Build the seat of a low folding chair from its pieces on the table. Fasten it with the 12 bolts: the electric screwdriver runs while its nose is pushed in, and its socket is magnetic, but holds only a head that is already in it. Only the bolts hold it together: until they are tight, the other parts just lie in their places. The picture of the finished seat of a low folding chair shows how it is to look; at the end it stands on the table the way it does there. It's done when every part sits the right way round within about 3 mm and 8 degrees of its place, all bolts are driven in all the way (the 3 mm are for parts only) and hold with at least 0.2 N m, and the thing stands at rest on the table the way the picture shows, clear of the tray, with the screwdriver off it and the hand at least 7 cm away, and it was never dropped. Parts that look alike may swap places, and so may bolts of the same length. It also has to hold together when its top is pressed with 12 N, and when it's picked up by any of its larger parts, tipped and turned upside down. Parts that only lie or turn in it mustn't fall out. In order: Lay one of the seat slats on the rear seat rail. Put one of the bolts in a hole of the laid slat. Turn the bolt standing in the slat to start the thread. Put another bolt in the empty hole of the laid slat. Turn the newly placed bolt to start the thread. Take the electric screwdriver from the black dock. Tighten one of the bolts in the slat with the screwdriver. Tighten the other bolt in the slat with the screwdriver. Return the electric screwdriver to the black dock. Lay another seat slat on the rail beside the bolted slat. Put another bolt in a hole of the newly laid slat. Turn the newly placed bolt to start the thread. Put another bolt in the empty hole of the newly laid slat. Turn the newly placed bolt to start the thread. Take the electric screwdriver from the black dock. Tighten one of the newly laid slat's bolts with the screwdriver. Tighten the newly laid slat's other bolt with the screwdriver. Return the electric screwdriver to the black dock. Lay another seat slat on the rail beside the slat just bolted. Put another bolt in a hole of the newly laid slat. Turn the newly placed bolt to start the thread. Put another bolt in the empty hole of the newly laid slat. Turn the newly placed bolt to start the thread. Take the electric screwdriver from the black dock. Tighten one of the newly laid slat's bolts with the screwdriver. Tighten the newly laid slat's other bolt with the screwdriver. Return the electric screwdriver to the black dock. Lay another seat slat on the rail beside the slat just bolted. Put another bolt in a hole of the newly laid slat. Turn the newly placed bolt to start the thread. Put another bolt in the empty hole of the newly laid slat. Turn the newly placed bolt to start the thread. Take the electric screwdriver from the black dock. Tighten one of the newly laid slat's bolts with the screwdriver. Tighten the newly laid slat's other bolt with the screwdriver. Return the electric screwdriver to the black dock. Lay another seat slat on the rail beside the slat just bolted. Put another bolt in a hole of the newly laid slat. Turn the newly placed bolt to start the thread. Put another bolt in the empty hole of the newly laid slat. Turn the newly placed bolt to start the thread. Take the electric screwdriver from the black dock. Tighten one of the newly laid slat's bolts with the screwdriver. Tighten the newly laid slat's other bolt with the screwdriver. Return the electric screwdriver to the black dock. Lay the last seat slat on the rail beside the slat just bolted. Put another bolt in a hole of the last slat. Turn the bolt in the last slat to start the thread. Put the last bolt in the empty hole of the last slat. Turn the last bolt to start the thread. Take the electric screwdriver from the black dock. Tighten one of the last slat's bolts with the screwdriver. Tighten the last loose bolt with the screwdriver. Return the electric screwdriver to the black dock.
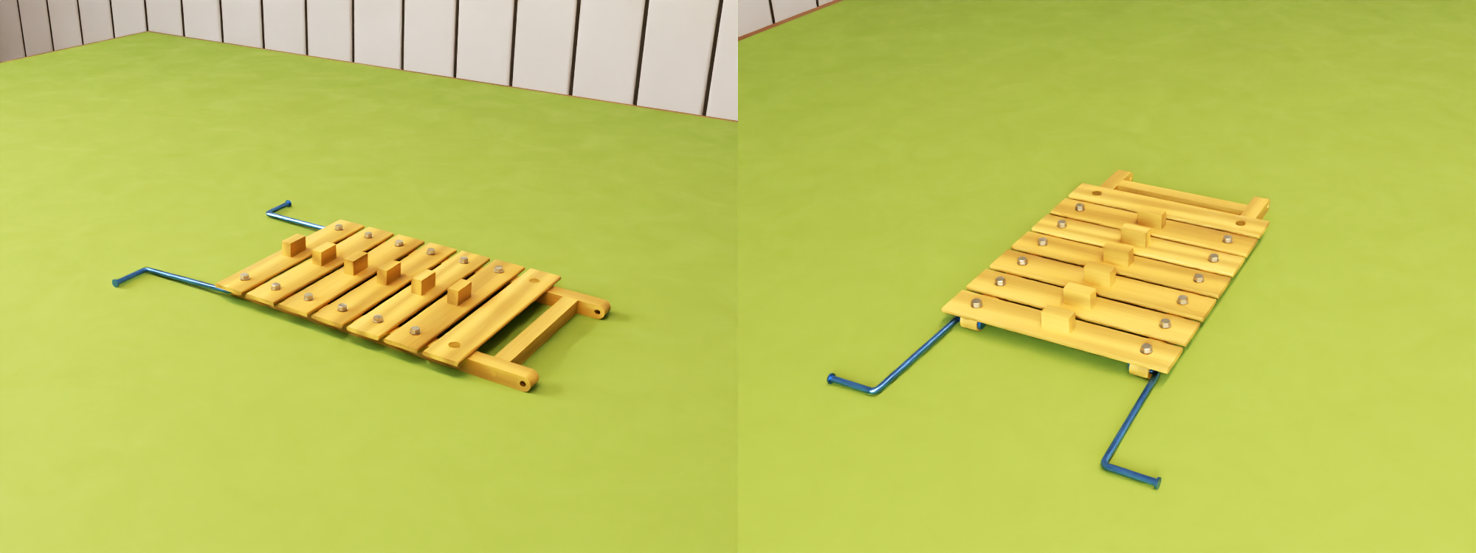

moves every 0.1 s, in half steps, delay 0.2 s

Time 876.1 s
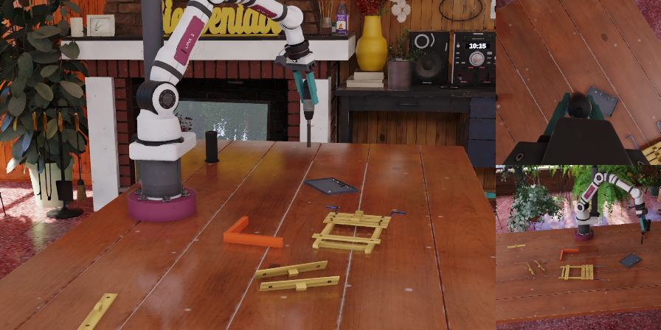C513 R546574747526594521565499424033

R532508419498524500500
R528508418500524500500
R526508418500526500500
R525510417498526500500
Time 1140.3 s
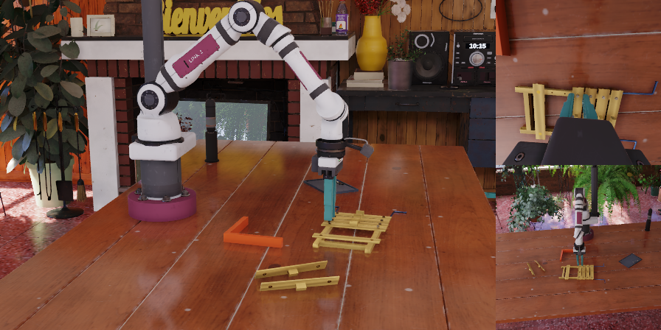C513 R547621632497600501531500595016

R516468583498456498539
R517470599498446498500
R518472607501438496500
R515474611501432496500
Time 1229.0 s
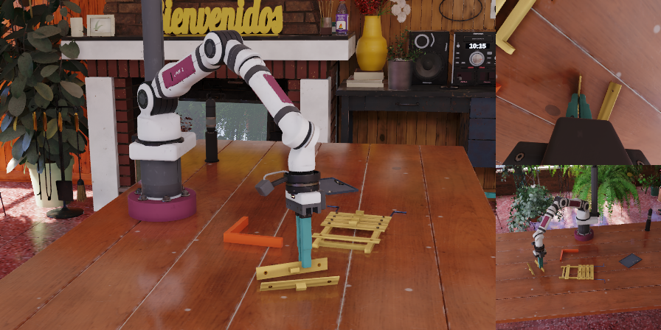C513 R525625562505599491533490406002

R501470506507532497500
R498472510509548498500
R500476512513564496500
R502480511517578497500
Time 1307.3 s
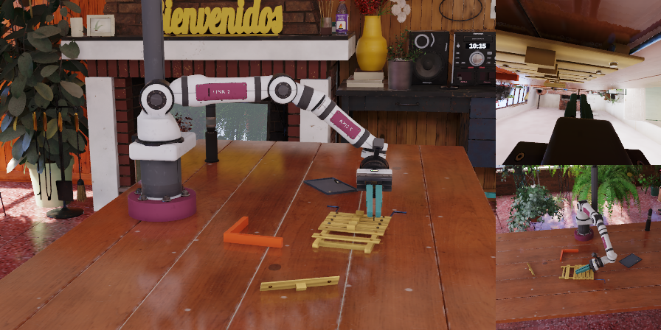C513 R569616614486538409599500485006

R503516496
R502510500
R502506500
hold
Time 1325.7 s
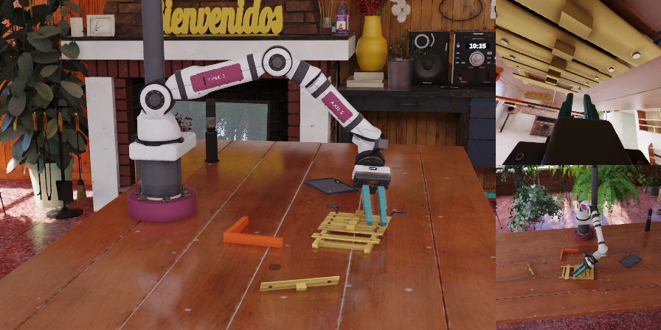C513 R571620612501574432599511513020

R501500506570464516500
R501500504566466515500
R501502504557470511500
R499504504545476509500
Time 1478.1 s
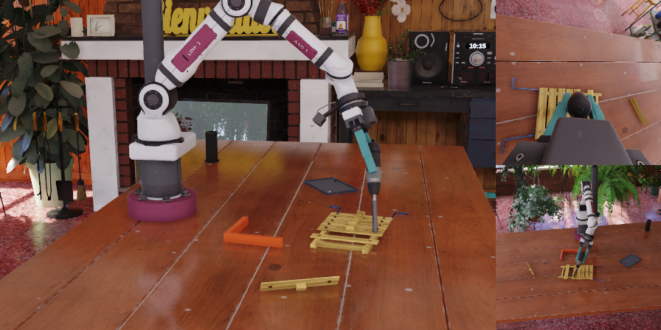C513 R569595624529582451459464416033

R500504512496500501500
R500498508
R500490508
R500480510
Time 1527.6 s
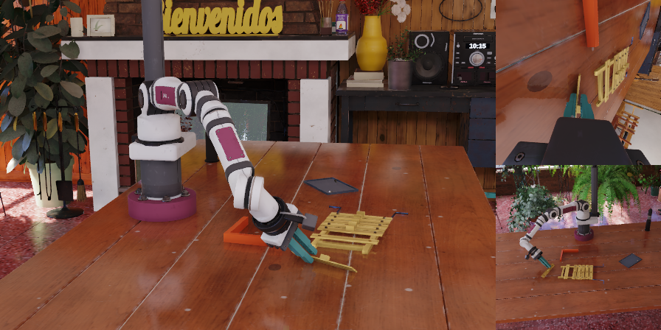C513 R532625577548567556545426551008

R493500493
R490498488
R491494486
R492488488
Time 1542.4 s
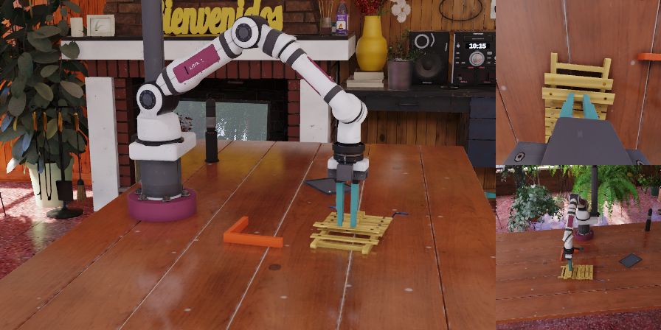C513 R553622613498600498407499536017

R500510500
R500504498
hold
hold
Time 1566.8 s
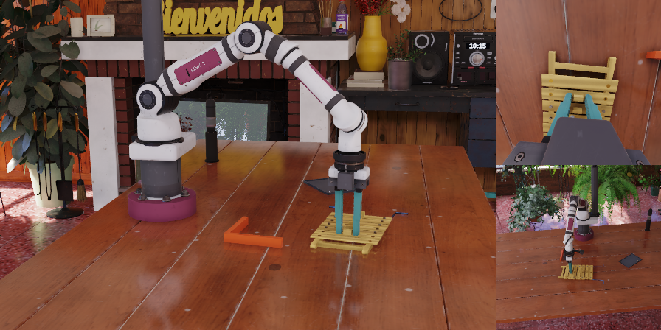C513 R553626612498600499407499536026

R500482500
R501478506500496500500
R502474519500492500500
R502476539500486500500
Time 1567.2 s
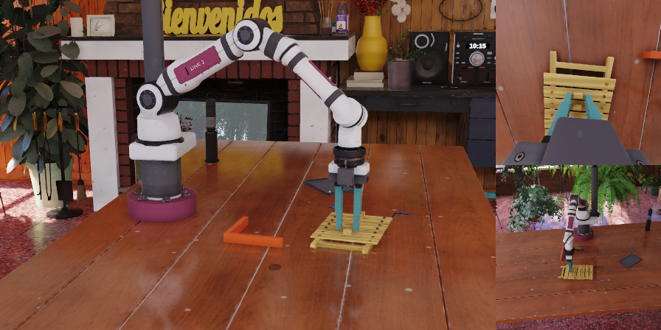C513 R553623613498600498407499536026

R504480560500476500500
R506486583500466500496
R507490599500456500500
R505492609502448500496
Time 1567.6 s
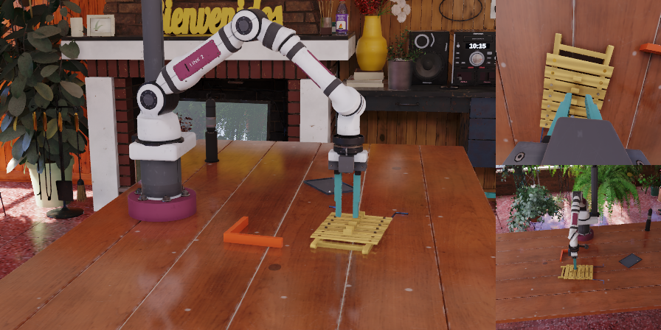C513 R554618625499600498402500519024

R502494613502442502496
R504496615502436502500
R506498615502432500500
R508502616504430501500
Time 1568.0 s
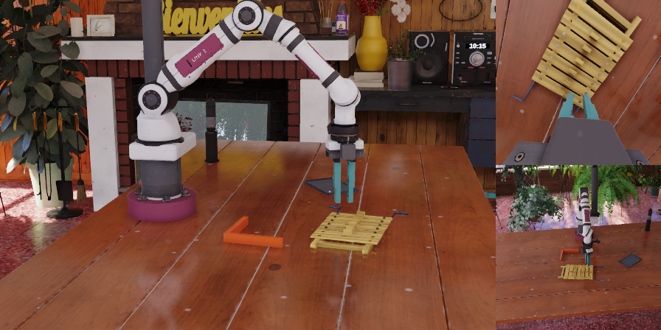C513 R555616648500600497403499477018

R510504616504428501500
R511504620502426500500
R507504620502426500500
R505504619502426500500
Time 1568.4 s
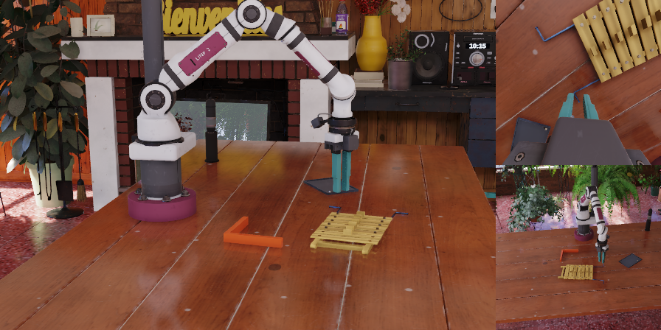C513 R556617672501600497428499431018

R507504618502428500500
R509506618502430500500
R508506616502434500500
R506508615504438501500
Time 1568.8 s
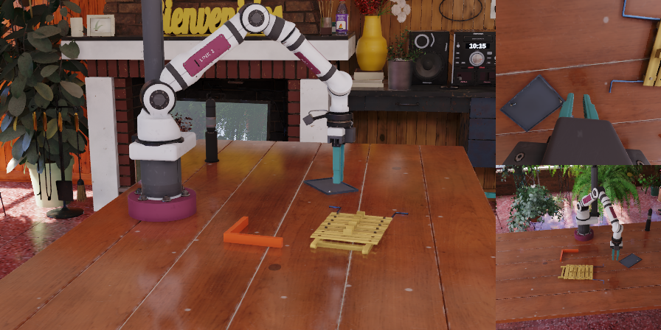C513 R558617697502600497473498404018

R509512620504444501500
R510516614502452500500
R508516602502460498500
R507516579502470498500
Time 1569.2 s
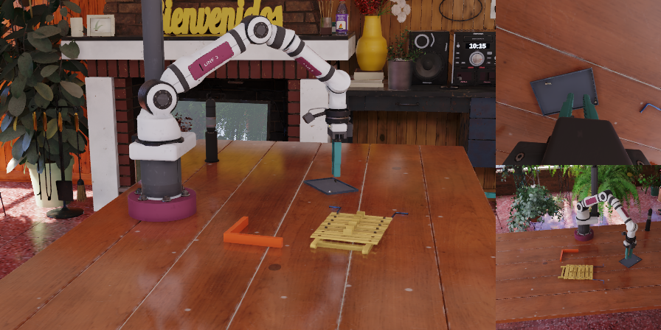C513 R559619718501600498510498400018

R504518552502480498500
R500520529502490498500
R500516510
R500512500502498500500
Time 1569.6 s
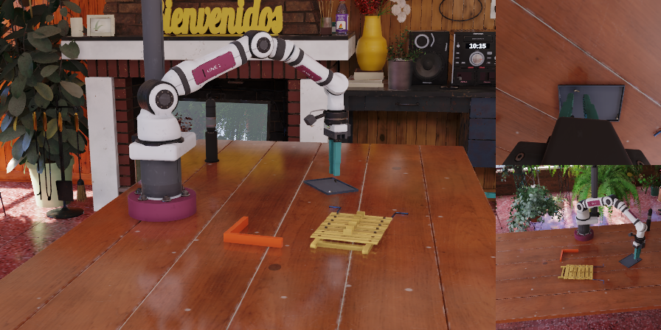C513 R560623732502600499529498404018

R502508498
R502504498
hold
hold
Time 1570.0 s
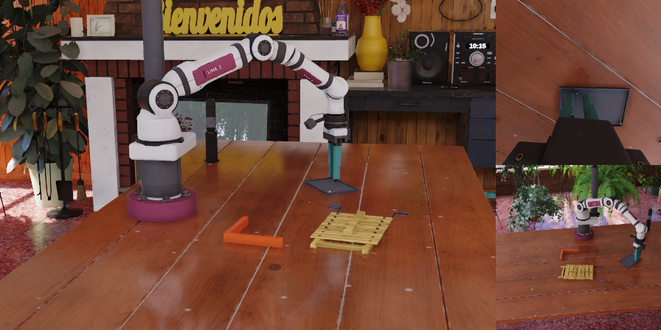C513 R560625732502600500530499405018

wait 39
R500502500
R500504502500498500500
R500506502500496500500
R502508502
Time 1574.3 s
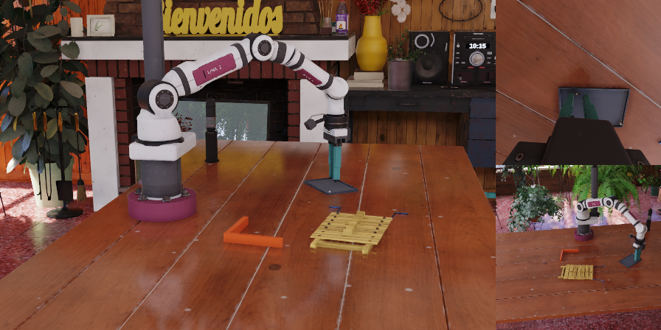C513 R560625732502600500530499405018

R502508500
R502508498
R502506498
hold
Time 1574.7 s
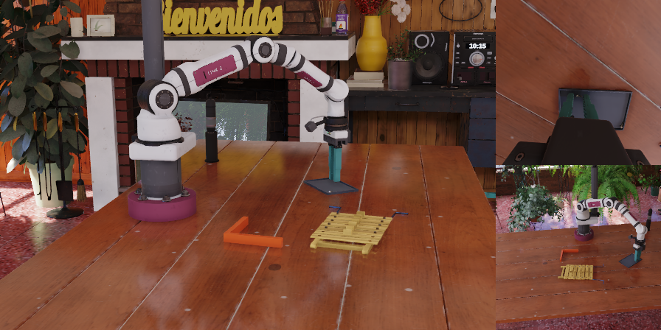C513 R561627732502600500532499405018

R500502500
R500502500500500500494
R500500500
hold
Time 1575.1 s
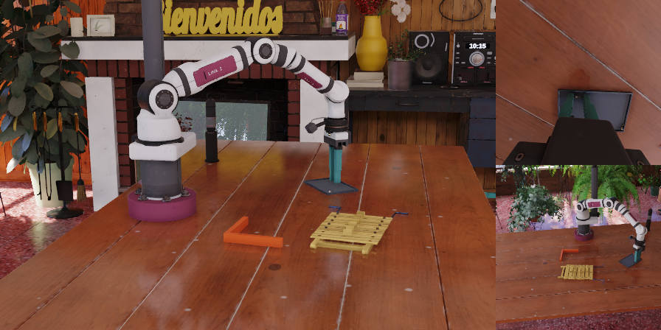C513 R561628732502600500532499405018

R500500500500500500496
hold
R500500500500500500497
hold
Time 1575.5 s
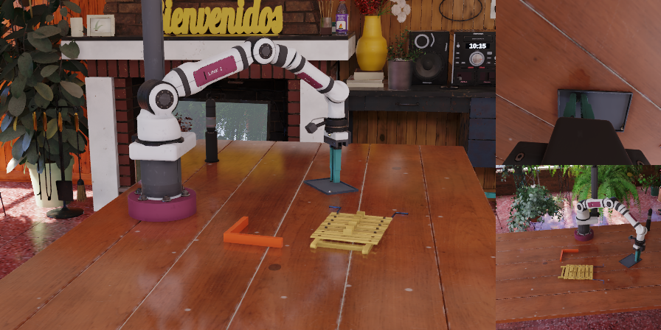C513 R561628732502600500532499405009

hold
hold
R500500500500500500497
R500500500500500500504
hold
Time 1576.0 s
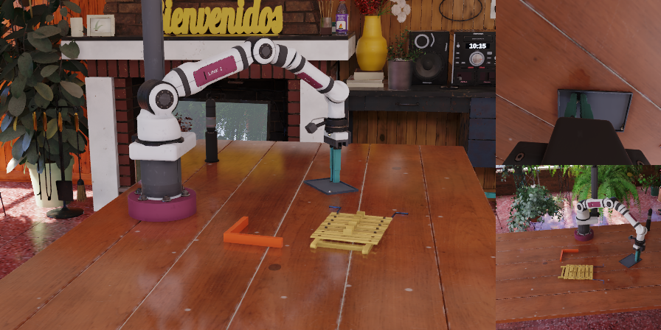C513 R561628732502600500532499405006

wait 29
R500498500
hold
R498494500
R498492500
R495492497
R489494494
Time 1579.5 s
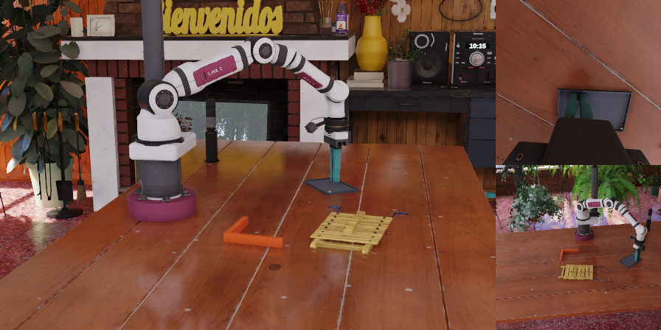C513 R561627732502600500532499405006

R484498491
R484502491
R489506494
R496508497
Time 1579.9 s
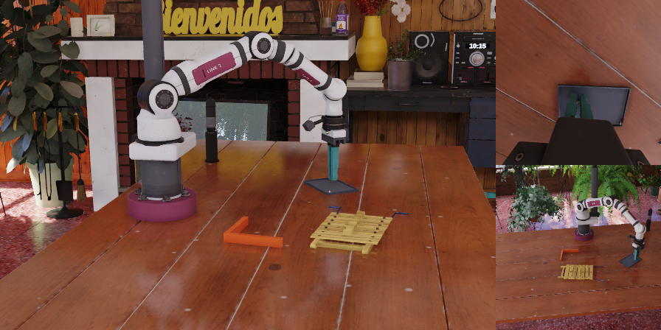C513 R558626731502600500532499405006

R500508500
R502506500500500500515
R502502500500500500506
hold
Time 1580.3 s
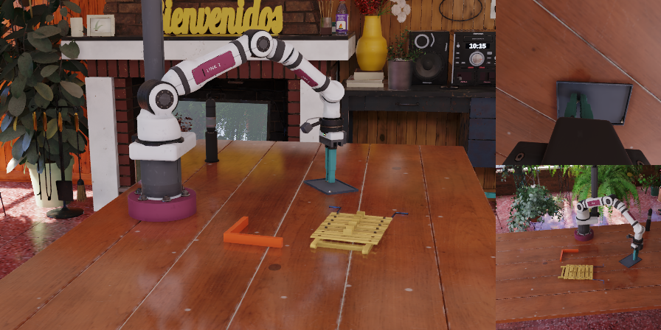C513 R557628730502600500532499405006

hold
hold
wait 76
R498498498
R498496498
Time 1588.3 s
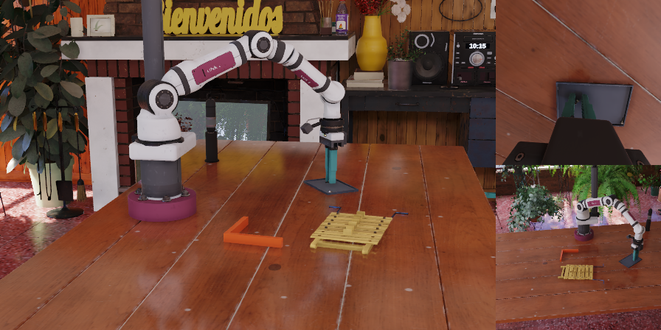C513 R557628730502600500532499405012

R502492500
R502486500500496500500
R502482500500488500500
R502482500502476500500
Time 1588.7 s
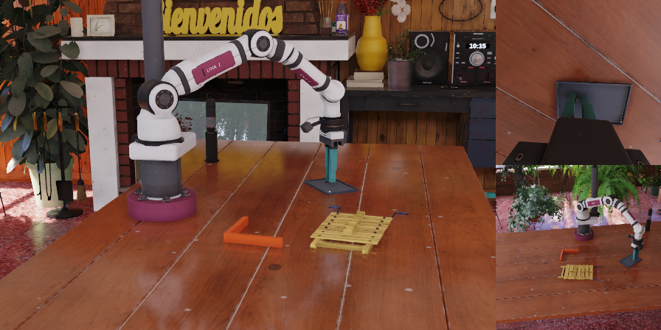C513 R558626730502600500533499406012

R502482500504456501500
R500482498504440501500
R498482498506424501500
R498486500506416501500
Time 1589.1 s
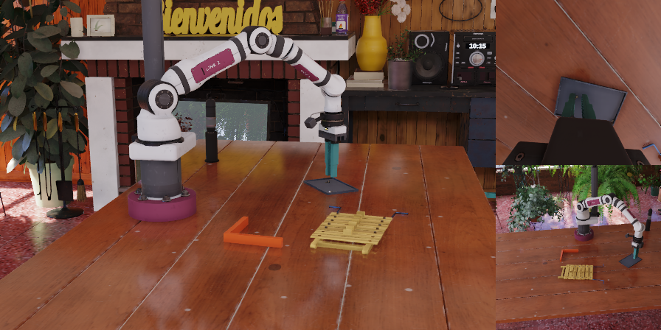C513 R558622730502600502559501419012

R498490502506412501500
R500494502506410501500
R500496502506410501500
R500496500506412501500
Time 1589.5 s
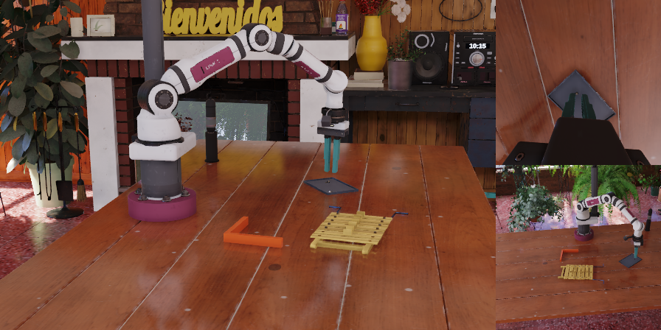C513 R559620730498600507596504471012

R500498498506412501500
R500498498506412499500
R500500500508410500500
R498502500508410502500
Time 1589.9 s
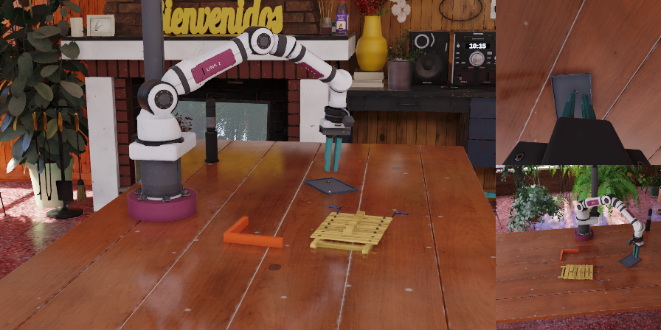C513 R559619730492599508593505536012

R500506498506410501500
R502508498506416499500
R502512498506424501500
R502514498504436501500
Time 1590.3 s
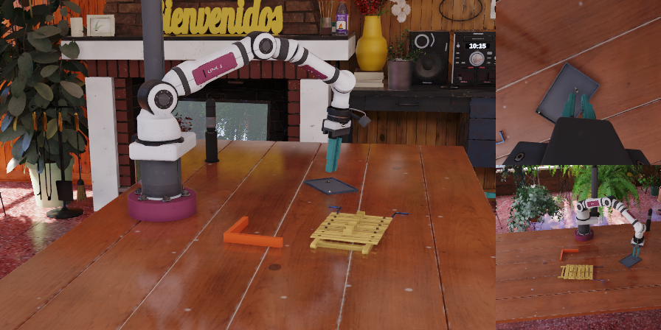C513 R560620731486599506552502585012

R500516498504454501500
R500514500502474498500
R500514500500488498500
R500510500500496500500
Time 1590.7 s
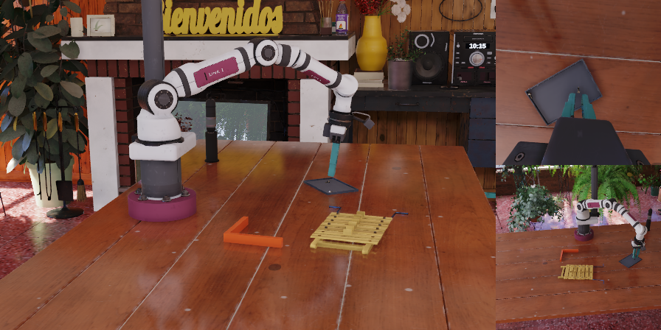C513 R560623731484599503519500598012

R500508500
hold
hold
hold
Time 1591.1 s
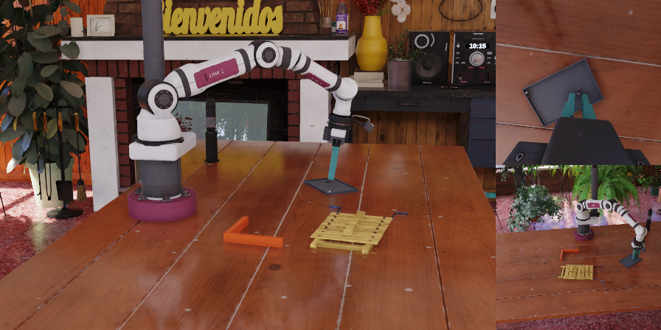C513 R560625731484599503517500599012

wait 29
R500502500
R500506500
R502508500500502500500
R500510500
R500510500
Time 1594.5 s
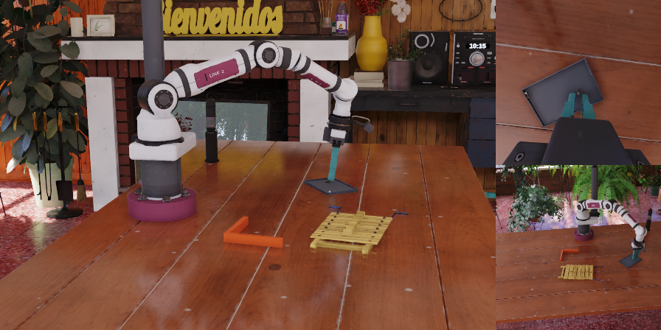C513 R560626731484599503517500598012

R500508500
R500506500
R498504500
hold
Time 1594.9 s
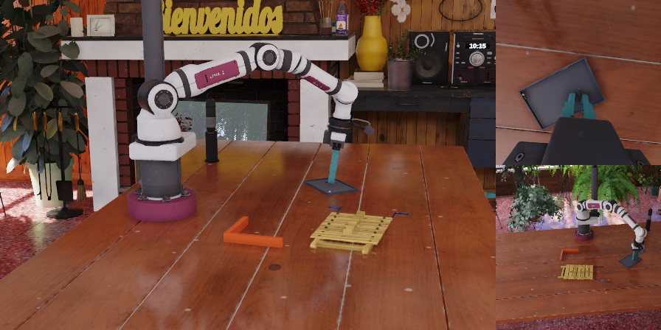C513 R560628731484599503518500598012

R500502500
hold
R500502500500500500496
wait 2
R500502498500500500497
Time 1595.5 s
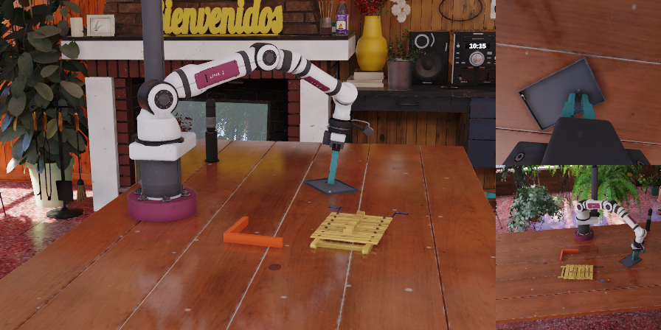C513 R560628731484599503518500598011

hold
hold
R500502500
hold
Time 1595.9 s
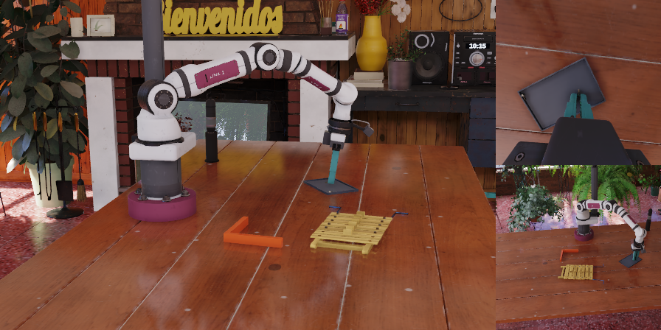C513 R560628731484599503518500598006

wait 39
R500498500
R500496500
R500490500
R501486496
R503482486498502498500
R503482472495506495500
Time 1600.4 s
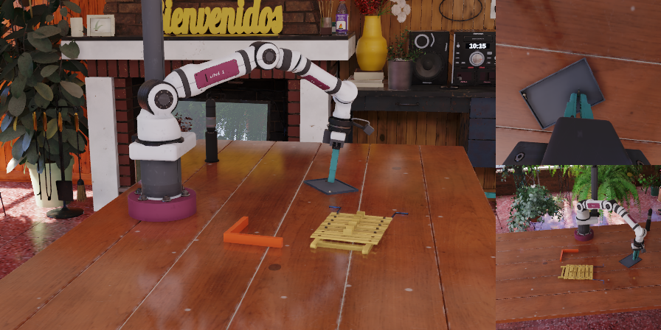C513 R560627731485599503518500598006

R505482452491512494500
R507482432485516491500
R507484412478522486500
R509484394473528480500
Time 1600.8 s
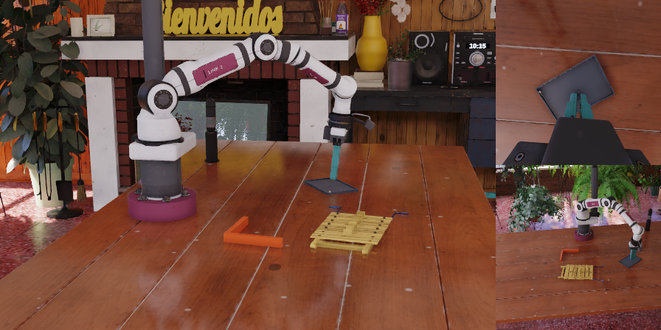C513 R561623723488599500524503597006

R513486384469534480500
R516488379466536477500
R514488378464538475500
R511488380462542474500
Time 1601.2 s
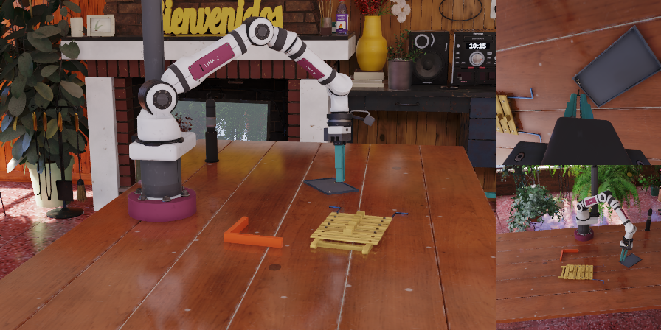C513 R564619697502598479549517585006

R509488382458544473500
R509490383457544471500
R507490383457544471500
R505492383457544471500
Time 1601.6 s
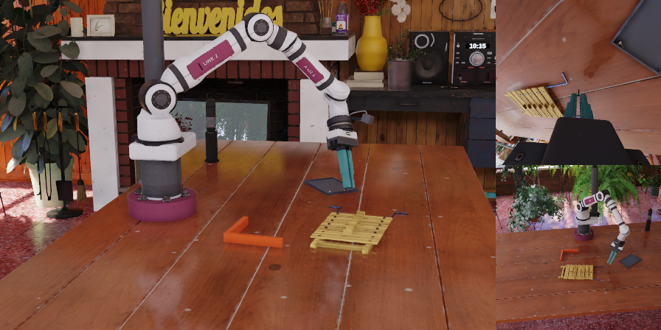C513 R565617671509587452577525559006

R503492382457544469500
R503492382459544469500
R505494383461542472500
R507496383462540474500
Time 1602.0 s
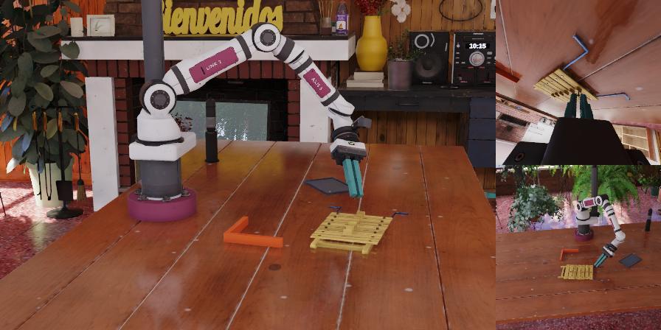C513 R566615646505568427595519524006

R504496387464536477500
R501498392468532477500
R502502398471528480500
R504506407475524483500
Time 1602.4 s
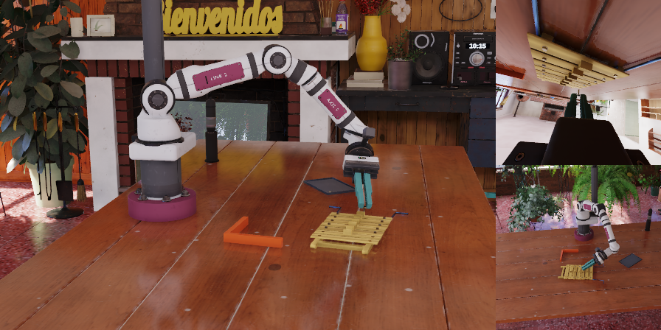C513 R566614625494550414600507497006

R502510427482516488500
R500514449487510491500
R499516473493506495500
R500518488496502497500
